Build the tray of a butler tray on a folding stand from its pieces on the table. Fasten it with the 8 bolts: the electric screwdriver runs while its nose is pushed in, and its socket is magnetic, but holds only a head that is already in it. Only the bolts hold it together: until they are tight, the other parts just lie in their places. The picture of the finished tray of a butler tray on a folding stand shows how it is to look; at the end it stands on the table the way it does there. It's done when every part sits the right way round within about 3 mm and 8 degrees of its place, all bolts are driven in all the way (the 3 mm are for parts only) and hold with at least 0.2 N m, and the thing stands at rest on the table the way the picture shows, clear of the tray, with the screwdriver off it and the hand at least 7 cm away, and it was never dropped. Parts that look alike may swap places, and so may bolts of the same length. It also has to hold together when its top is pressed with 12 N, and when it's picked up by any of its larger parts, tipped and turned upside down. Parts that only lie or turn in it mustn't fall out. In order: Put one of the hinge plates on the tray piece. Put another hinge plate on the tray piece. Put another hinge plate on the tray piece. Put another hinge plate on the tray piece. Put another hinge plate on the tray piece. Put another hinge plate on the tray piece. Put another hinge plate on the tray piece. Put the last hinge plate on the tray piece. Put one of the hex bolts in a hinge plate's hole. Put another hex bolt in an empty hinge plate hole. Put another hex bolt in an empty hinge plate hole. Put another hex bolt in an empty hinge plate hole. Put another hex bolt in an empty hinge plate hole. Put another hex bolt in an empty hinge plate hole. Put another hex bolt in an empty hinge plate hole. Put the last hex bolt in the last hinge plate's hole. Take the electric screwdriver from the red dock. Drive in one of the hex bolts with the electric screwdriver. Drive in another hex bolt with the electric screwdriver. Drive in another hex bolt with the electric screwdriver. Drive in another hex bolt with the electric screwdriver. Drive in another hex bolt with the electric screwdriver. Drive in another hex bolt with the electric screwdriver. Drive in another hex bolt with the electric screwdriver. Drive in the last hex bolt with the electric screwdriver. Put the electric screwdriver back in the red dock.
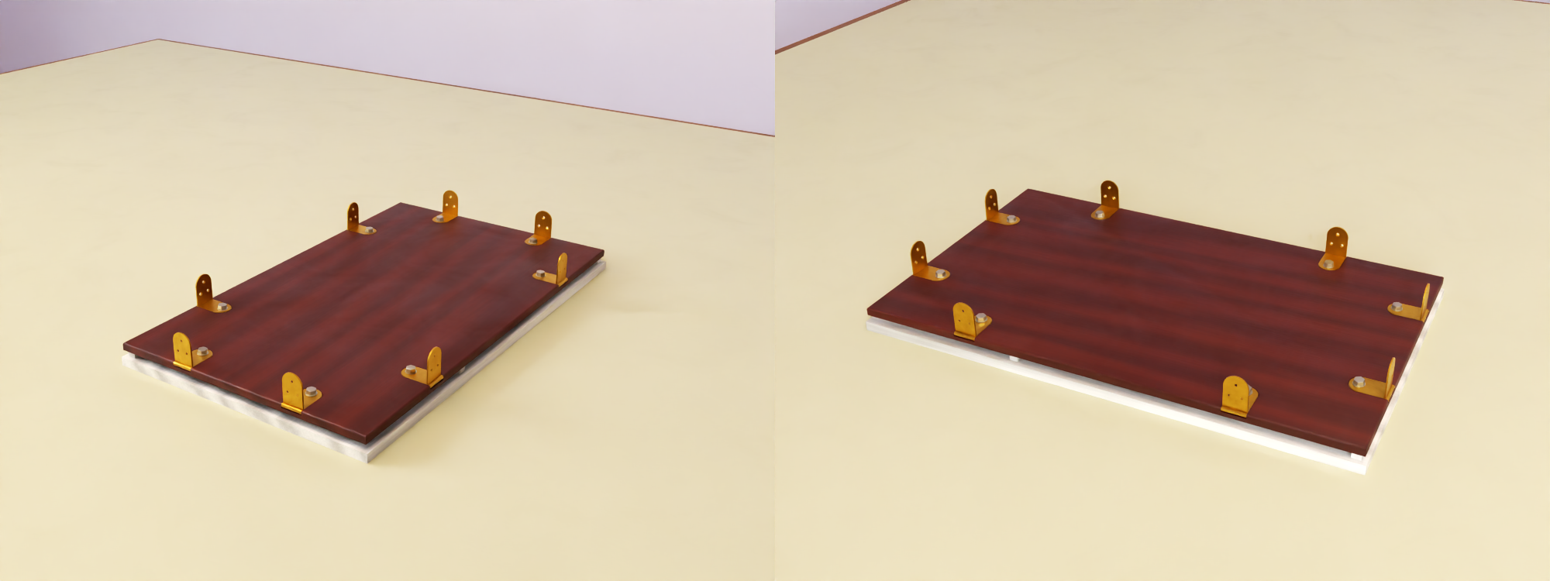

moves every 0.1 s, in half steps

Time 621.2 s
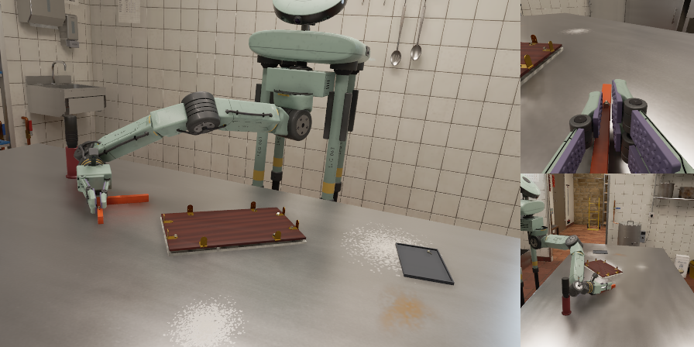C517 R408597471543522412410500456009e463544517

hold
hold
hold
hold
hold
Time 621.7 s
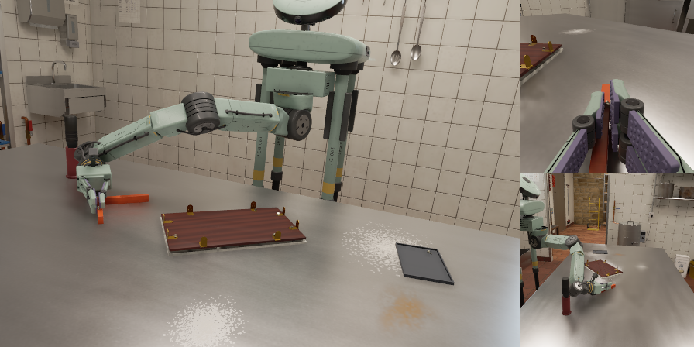C517 R408597471543522412410500456005e463545517

hold
hold
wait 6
R500492500
R503476501
R504466500506502495500
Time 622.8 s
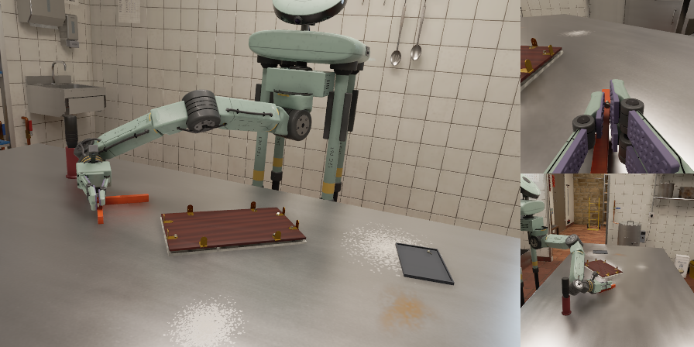C517 R408594471542523412410500457005e464543517

R508468499515504485500
R512474497522506477500
R512486497524508476500
R511490495525510473500
R513490494525510473500
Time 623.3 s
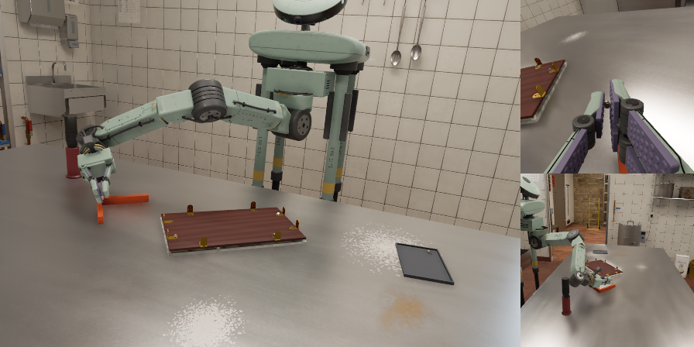C517 R411589470541531415410528466005e468535514

R513488494527512473500
R512490497528514474500
R510490498526514475500
R510492498524514476500
R511492495523514474500
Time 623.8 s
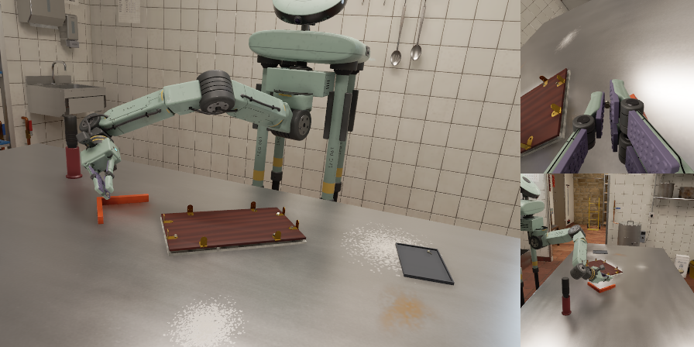C517 R414587469539542418417554487005e474529511

R511492495526516475500
R511492495526516475500
R512494497524516476500
R512496497524518476500
R512494497524518476500
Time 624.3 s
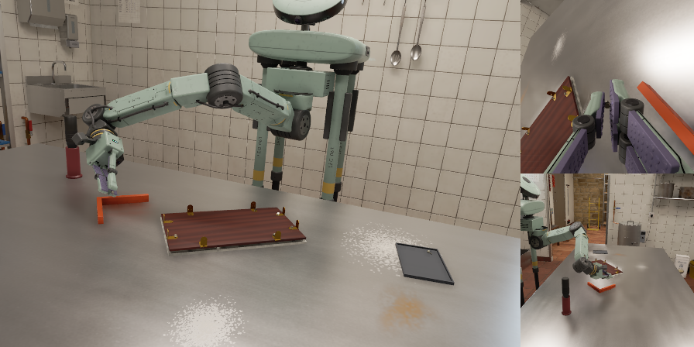C517 R417585468537551423431571514005e479524508

R514492496525520478500
R516496497525520478500
R514496496523520479500
R514496496523520479500
R515498495523522479500
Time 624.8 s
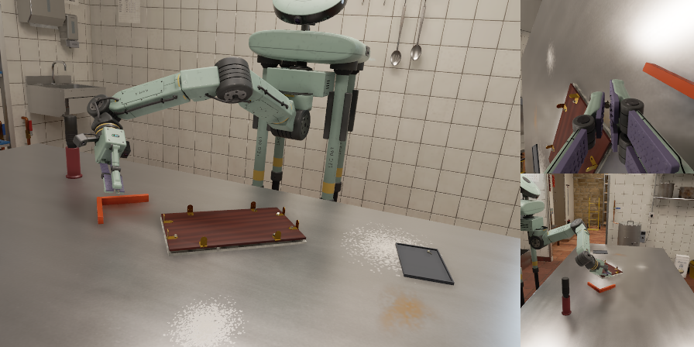C517 R421584467535560428452577542005e485520506

R518500496523522479500
R518498496523524479500
R515496495524524480500
R515498495524524480500
R514500496522524481500e528504483
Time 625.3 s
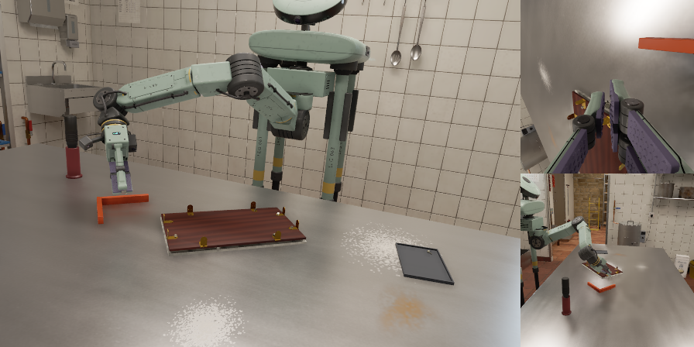C517 R425583467532569435479572566005e492517503

R513502494522526481500e528512479
R513502494522526481500
R515500493520528482500
R515498495521528484500
R515500495519526485500
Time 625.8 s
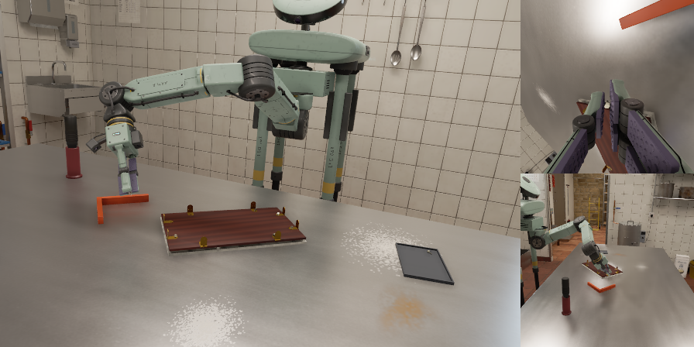C517 R429583465528576442508559581005e500517499

R514500496519524485500e525506487
R512500497516522486500e522520481
R509500496513518490500
R507502497510514493500
R508502499510514493500
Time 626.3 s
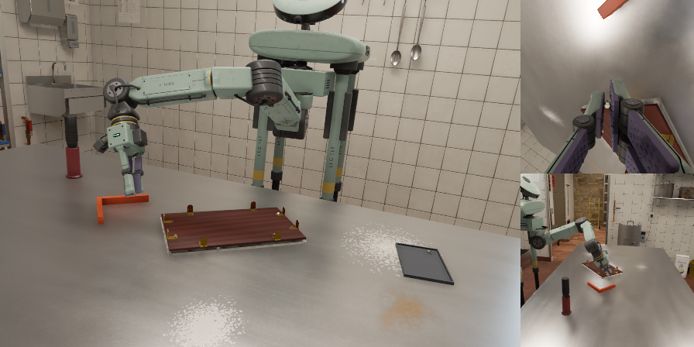C517 R432583464526581447528547584005e505520496

R510502498511518491500
R512502497515522489500
R514500496517526488500
R515500493519530489500
R515500493519530489500
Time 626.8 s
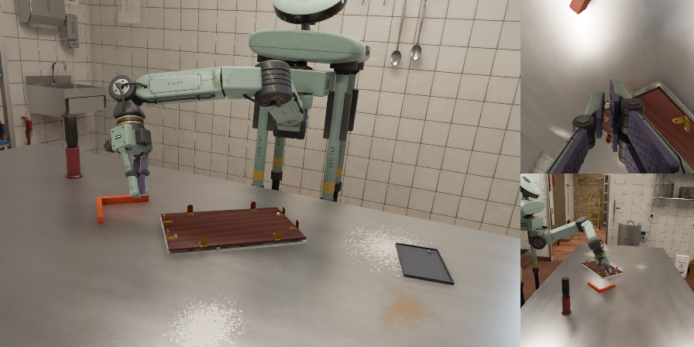C517 R435584463522586453551530580005e511519495

R514502496519530489500
R513500499517532490500
R514500498517534490500
R516502497517534490500
R514504496517534490500
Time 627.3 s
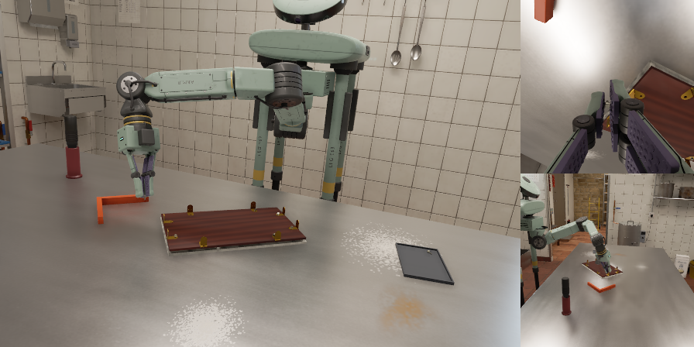C517 R439584462518591462575513564005e517520493

R514504496517534490500
R514504498516532493500
R516504497516534493500
R517502494516536493500
R516502493516536493500
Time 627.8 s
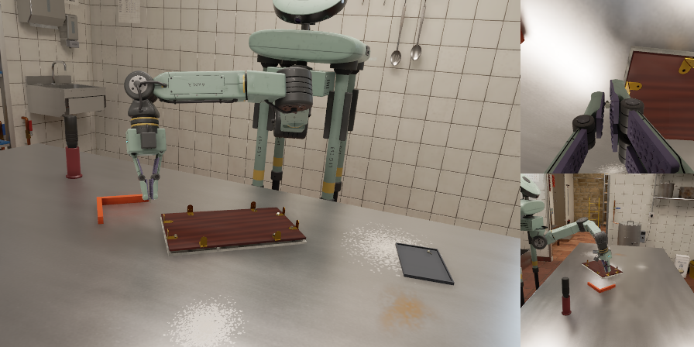C517 R443585461514595471592498538005e524522491

R515504493515534495500
R513506494515534495500
R512506497515536495500
R512504497514536498500
R516506497514536498500
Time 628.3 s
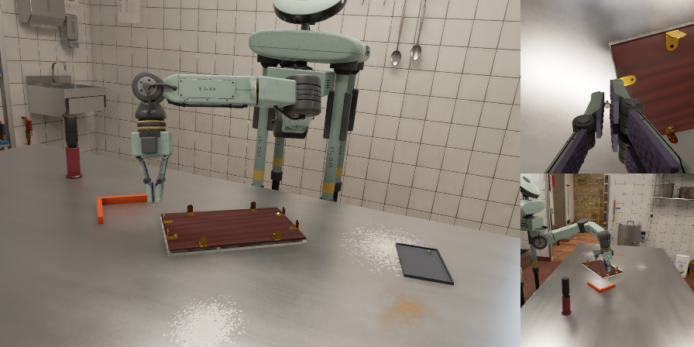C517 R447586460509598480600492506005e529525490

R516508497513536499500
R515506495513536499500
R515506495513536501500
R515506495513536501500
R515508495512536501500
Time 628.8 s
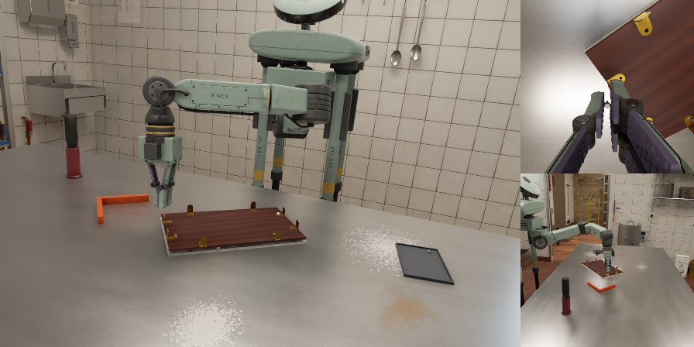C517 R451588459504599490596493471005e535530488

R514508496512536501500
R514508496512536501500
R512508497512536501500e514512498
R512508497511536504500
R512506497509530505500
